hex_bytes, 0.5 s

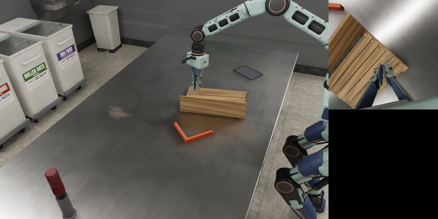R 118 791 1257, -4 100 -6, -66 2 75, 6. Base. Camera 859, -4 59 80, 100 6 0

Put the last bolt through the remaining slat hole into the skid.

A207EF90480D9C97F5FF7800800800
